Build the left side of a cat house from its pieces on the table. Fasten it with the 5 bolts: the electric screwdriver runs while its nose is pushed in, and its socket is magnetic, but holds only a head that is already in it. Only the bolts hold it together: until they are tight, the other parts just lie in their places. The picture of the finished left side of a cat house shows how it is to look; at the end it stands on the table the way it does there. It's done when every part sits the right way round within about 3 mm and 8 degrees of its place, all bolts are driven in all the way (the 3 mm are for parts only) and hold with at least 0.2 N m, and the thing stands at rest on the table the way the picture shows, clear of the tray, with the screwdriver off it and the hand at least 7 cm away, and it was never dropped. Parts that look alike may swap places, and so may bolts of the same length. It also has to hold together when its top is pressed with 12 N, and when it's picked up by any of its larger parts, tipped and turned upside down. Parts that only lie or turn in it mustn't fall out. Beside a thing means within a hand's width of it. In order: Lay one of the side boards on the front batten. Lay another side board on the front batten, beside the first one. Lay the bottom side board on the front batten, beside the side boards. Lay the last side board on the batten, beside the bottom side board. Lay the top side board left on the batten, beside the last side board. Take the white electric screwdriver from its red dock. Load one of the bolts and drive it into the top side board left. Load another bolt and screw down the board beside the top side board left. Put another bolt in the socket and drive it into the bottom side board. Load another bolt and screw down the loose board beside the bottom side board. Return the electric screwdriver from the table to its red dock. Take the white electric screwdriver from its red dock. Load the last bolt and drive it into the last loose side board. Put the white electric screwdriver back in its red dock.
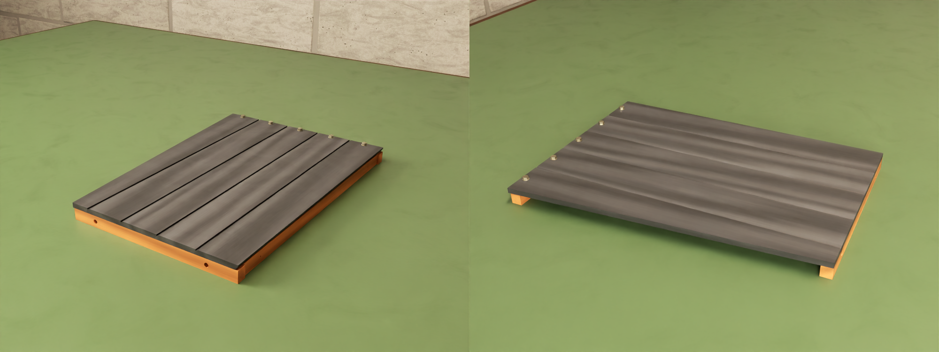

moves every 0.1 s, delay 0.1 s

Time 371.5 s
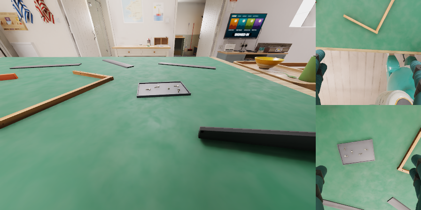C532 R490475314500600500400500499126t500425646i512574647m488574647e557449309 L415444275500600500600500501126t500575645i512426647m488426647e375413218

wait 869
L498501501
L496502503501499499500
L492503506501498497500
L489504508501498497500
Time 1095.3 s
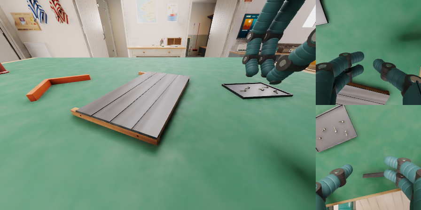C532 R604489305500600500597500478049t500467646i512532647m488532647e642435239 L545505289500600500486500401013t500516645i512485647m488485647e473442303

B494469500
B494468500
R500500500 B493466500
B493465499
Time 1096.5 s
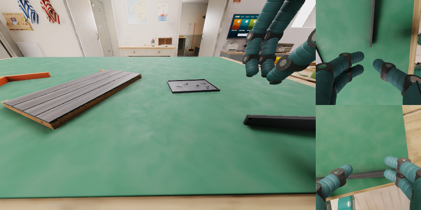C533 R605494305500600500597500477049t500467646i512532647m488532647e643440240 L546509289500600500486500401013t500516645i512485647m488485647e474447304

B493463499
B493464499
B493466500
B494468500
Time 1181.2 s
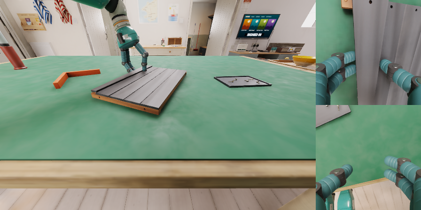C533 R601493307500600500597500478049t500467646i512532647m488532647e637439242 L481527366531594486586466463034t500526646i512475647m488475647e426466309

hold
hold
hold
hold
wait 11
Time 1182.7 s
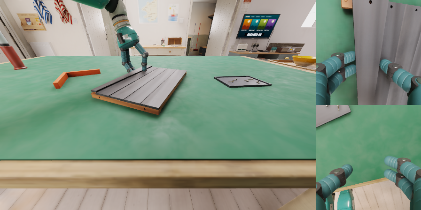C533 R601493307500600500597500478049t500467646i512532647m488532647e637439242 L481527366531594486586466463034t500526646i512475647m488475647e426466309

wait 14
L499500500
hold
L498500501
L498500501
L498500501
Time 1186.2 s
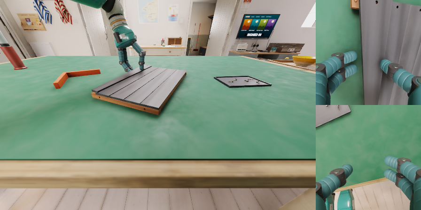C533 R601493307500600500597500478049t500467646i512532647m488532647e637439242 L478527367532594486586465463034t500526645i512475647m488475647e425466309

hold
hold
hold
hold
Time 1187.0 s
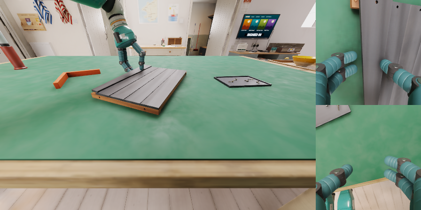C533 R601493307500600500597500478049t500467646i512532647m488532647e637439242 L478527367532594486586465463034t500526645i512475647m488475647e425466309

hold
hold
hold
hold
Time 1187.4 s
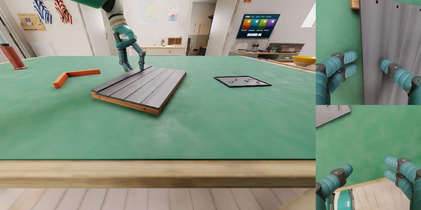C533 R601493307500600500597500478049t500467646i512532647m488532647e637439242 L478527367532594486586465463034t500526645i512475647m488475647e425466309

hold
hold
hold
hold
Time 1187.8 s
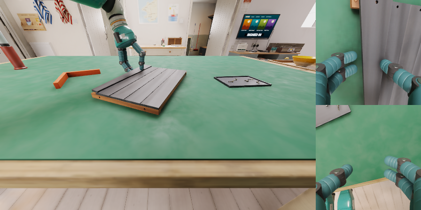C533 R601493307500600500597500478049t500467646i512532647m488532647e637439242 L478527367532594486586465463034t500526645i512475647m488475647e425466309

hold
hold
hold
hold
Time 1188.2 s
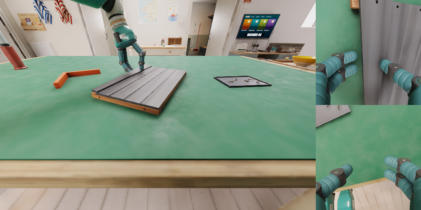C533 R601493307500600500597500478049t500467646i512532647m488532647e637439242 L478527367532594486586465463034t500526645i512475647m488475647e425466309

hold
hold
hold
hold
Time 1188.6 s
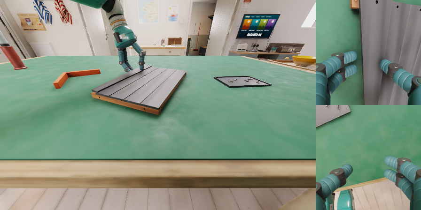C533 R601493307500600500597500478049t500467646i512532647m488532647e637439242 L478527367532594486586465463034t500526645i512475647m488475647e425466309

hold
hold
hold
hold
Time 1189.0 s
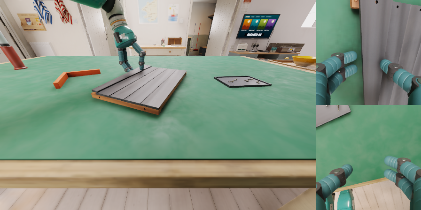C533 R601493307500600500597500478049t500467646i512532647m488532647e637439242 L478527367532594486586465463034t500526645i512475647m488475647e425466309

hold
hold
hold
hold
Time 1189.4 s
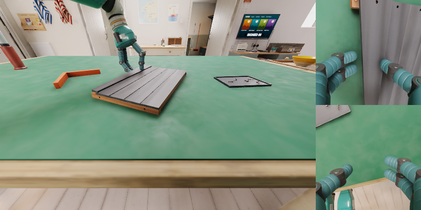C533 R601493307500600500597500478049t500467646i512532647m488532647e637439242 L478527367532594486586465463034t500526645i512475647m488475647e425466309

hold
hold
hold
hold
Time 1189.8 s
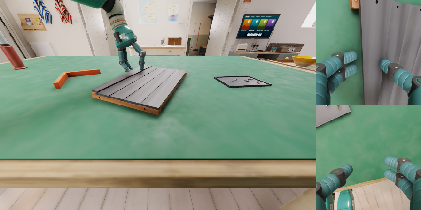C533 R601493307500600500597500478049t500467646i512532647m488532647e637439242 L478527367532594486586465463034t500526645i512475647m488475647e425466309

hold
hold
hold
hold
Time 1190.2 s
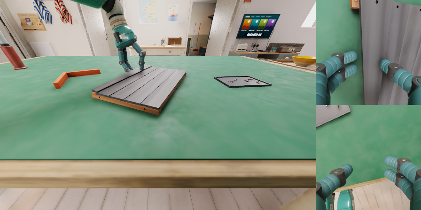C533 R601493307500600500597500478049t500467646i512532647m488532647e637439242 L478527367532594486586465463034t500526645i512475647m488475647e425466309

hold
hold
hold
hold
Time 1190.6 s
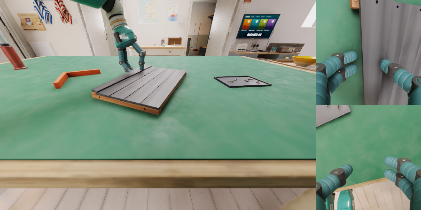C533 R601493307500600500597500478049t500467646i512532647m488532647e637439242 L478527367532594486586465463034t500526645i512475647m488475647e425466309

hold
hold
hold
hold
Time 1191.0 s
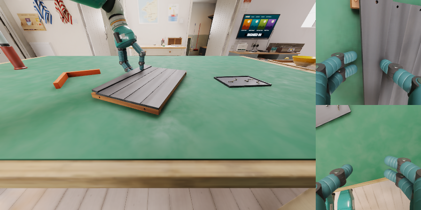C533 R601493307500600500597500478049t500467646i512532647m488532647e637439242 L478527367532594486586465463034t500526645i512475647m488475647e425466309

hold
hold
hold
hold
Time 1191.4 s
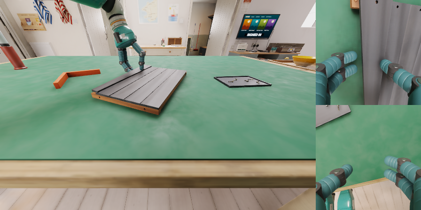C533 R601493307500600500597500478049t500467646i512532647m488532647e637439242 L478527367532594486586465463034t500526645i512475647m488475647e425466309

hold
hold
hold
hold
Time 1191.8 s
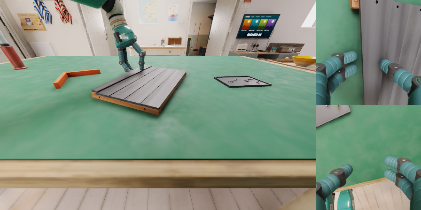C533 R601493307500600500597500478049t500467646i512532647m488532647e637439242 L478527367532594486586465463034t500526645i512475647m488475647e425466309

hold
hold
hold
hold
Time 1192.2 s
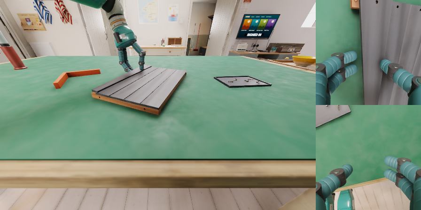C533 R601493307500600500597500478049t500467646i512532647m488532647e637439242 L478527367532594486586465463034t500526645i512475647m488475647e425466309

hold
hold
hold
hold
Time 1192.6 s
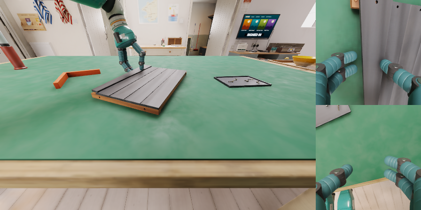C533 R601493307500600500597500478049t500467646i512532647m488532647e637439242 L478527367532594486586465463034t500526645i512475647m488475647e425466309

hold
hold
hold
hold
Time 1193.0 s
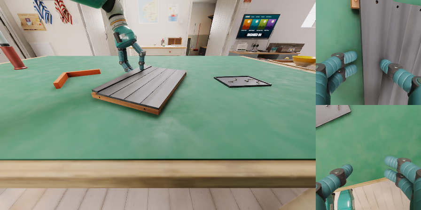C533 R601493307500600500597500478049t500467646i512532647m488532647e637439242 L478527367532594486586465463034t500526645i512475647m488475647e425466309

hold
hold
hold
hold
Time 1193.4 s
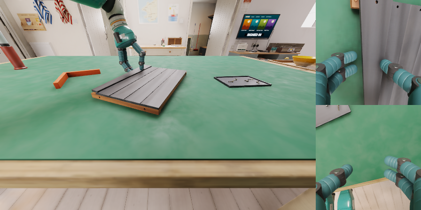C533 R601493307500600500597500478049t500467646i512532647m488532647e637439242 L478527367532594486586465463034t500526645i512475647m488475647e425466309

hold
hold
hold
hold
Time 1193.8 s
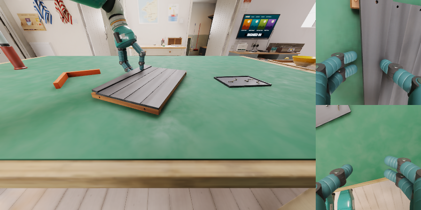C533 R601493307500600500597500478049t500467646i512532647m488532647e637439242 L478527367532594486586465463034t500526645i512475647m488475647e425466309

hold
hold
hold
hold
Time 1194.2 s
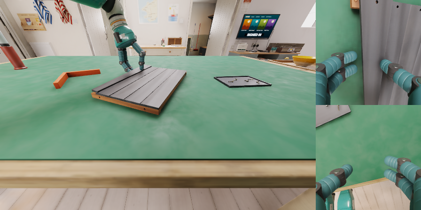C533 R601493307500600500597500478049t500467646i512532647m488532647e637439242 L478527367532594486586465463034t500526645i512475647m488475647e425466309

hold
hold
hold
hold
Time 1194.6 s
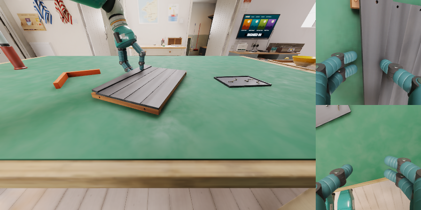C533 R601493307500600500597500478049t500467646i512532647m488532647e637439242 L478527367532594486586465463034t500526645i512475647m488475647e425466309

hold
hold
hold
hold
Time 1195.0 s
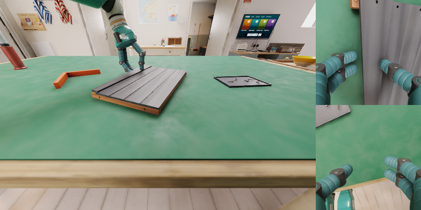C533 R601493307500600500597500478049t500467646i512532647m488532647e637439242 L478527367532594486586465463034t500526645i512475647m488475647e425466309

L501502500500499499500i500502500m500501500
L501501500498499495500t500497499i500504499m500503499
L501500500496500492500
L502500500496500492500
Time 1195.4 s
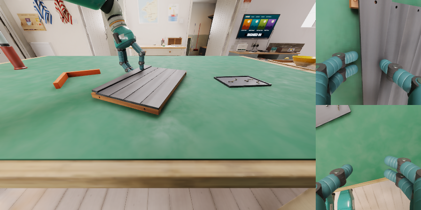C533 R601493307500600500597500478049t500467646i512532647m488532647e637439242 L479527367538591483584459464030t500524645i512478646m488477646e425467309

L503500499498500494500t500498500m500502500
L503499499499500496500
L503499499500500499500m500501500
L504500499502500504500t500501500i500499500m500499500
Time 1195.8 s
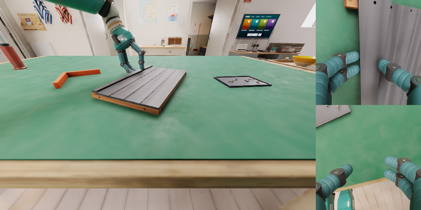C533 R601493307500600500597500478049t500467646i512532647m488532647e637439242 L480527366543588481581453465027t500523645i512478646m488479646e425469308

L504500498503500507500t500503501i500497501m500496501
L504500498503500509500t500504501i500496501
L503500499503500508500
hold
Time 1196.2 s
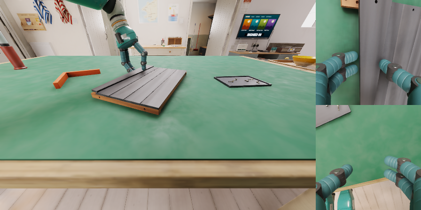C533 R601493307500600500597500478049t500467646i512532647m488532647e637439242 L481527366533593486586464463033t500526645i512475647m488476647e426466309

Lm500499500
hold
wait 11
L500501500501500501500
L500502500501500502500
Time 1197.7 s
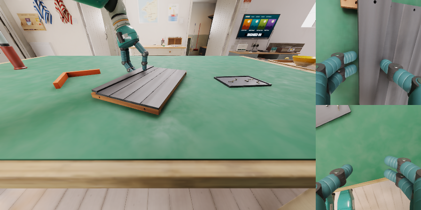C533 R601493307500600500597500478049t500467646i512532647m488532647e637439242 L481527366532594486586465463035t500527645i512474647m488475647e426466309

L500502500501500503500
L501502500501500503500
L501502500501500502500
L500503500501500502500
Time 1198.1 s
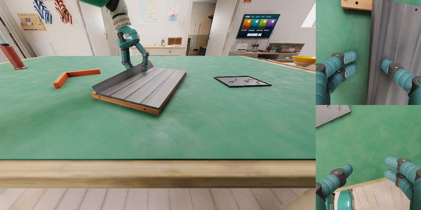C533 R601493307500600500597500478049t500467646i512532647m488532647e637439242 L481527366529595488587469463036t500527645i512474647m488475647e426465309

L500503500501500503500
hold
hold
L500500500
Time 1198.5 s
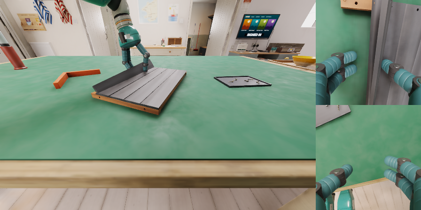C533 R601493307500600500597500478049t500467646i512532647m488532647e637439242 L482527366526596489588471462036t500528646i512474647m488475647e426465309

L500500500500500499500t500498500
hold
Lt500498500
hold
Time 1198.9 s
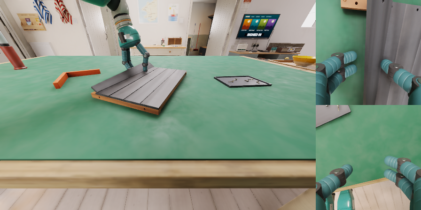C533 R601493307500600500597500478049t500467646i512532647m488532647e637439242 L482527366527596489588470462035t500527646i512474647m488475647e426465309

hold
hold
hold
hold
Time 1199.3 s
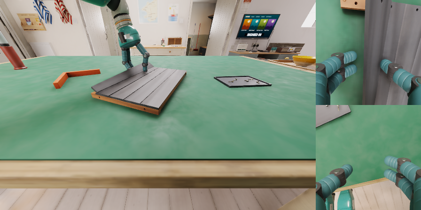C533 R601493307500600500597500478049t500467646i512532647m488532647e637439242 L482527366527596489588470462035t500527646i512474647m488475647e426465309

hold
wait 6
Lt500499499
hold
hold
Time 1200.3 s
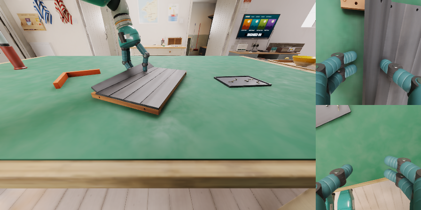C533 R601493307500600500597500478049t500467646i512532647m488532647e637439242 L482527366527596489588470462034t500526645i512474647m488475647e426465309

hold
Lt500500501
hold
hold
hold
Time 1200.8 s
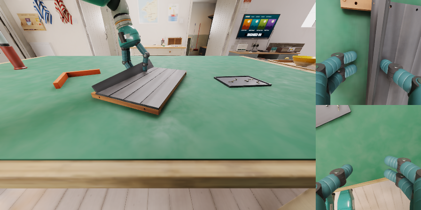C533 R601493307500600500597500478049t500467646i512532647m488532647e637439242 L482527366527596489588470462035t500527646i512474647m488475647e426465309

hold
hold
hold
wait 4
L500501500
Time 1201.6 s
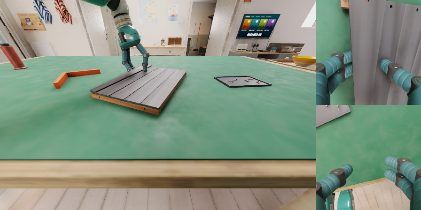C533 R601493307500600500597500478049t500467646i512532647m488532647e637439242 L482527366527596489588470462035t500527646i512474647m488474647e426465309

hold
hold
hold
Lt500500499
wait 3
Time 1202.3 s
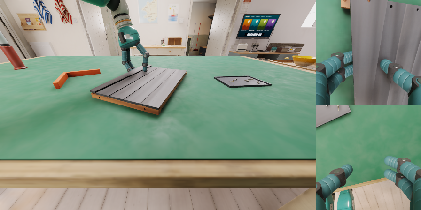C533 R601493307500600500597500478049t500467646i512532647m488532647e637439242 L481528366527596489588470462036t500527645i512474647m488474647e426465309

L500500500t500499500
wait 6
Lt500499501
hold
hold
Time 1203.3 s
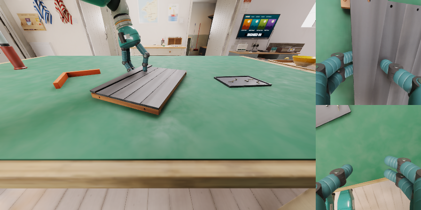C533 R601493307500600500597500478049t500467646i512532647m488532647e637439242 L481527366527596489588470462035t500527646i512474647m488474647e426465309

Lt500499500
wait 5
Lt500499499
hold
hold
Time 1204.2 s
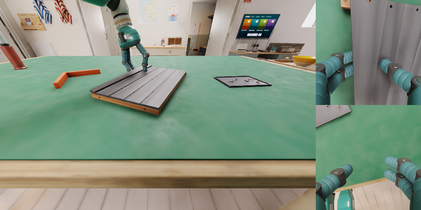C533 R601493307500600500597500478049t500467646i512532647m488532647e637439242 L481527366527595489588470462035t500527646i512474647m488474647e426465309

hold
hold
hold
hold
hold
hold
Lt500499500
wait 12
Lt500499501
hold
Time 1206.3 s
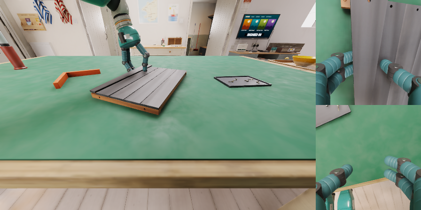C533 R601493307500600500597500478049t500467646i512532647m488532647e637439242 L481527366527596489588470462035t500527645i512474647m488474647e426465309

hold
Lt500499500
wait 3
Lt500500499
hold
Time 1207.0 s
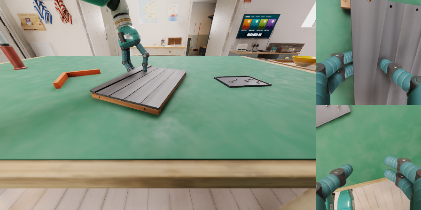C533 R601493307500600500597500478049t500467646i512532647m488532647e637439242 L481527366528595489588470462035t500526646i512474647m488474647e426465309

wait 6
Lt500499500
hold
hold
hold
hold
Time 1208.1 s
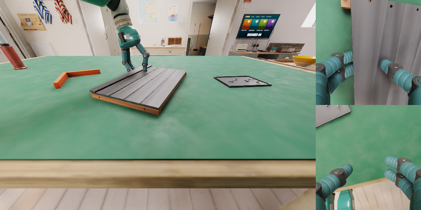C533 R601493307500600500597500478049t500467646i512532647m488532647e637439242 L482527366527596489588470462035t500527645i512474647m488474647e426465309

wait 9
Lt500499501
hold
hold
hold
hold
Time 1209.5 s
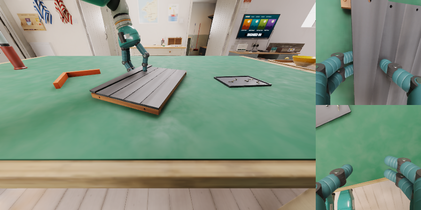C533 R601493307500600500597500478049t500467646i512532647m488532647e637439242 L482527366528595489588470462035t500526646i512474647m488474647e426465309

hold
Lt500500499
hold
hold
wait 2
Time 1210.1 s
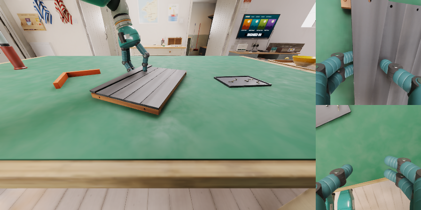C533 R601493307500600500597500478049t500467646i512532647m488532647e637439242 L481527366527596489588470462035t500527645i512474647m488474647e426465309

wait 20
Lt500499501
hold
hold
hold
hold
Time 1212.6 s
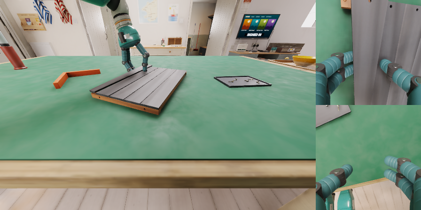C533 R601493307500600500597500478049t500467646i512532647m488532647e637439242 L482527366528595489588470462035t500526646i512474647m488474647e426465309

hold
Lt500500499
hold
hold
hold
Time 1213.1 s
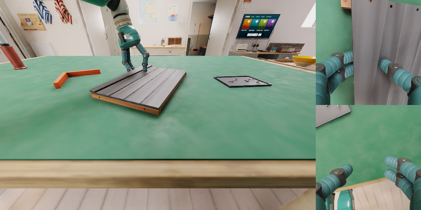C533 R601493307500600500597500478049t500467646i512532647m488532647e637439242 L481527366527596489588470462035t500527645i512474647m488474647e426465309

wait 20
Lt500500501
hold
hold
hold
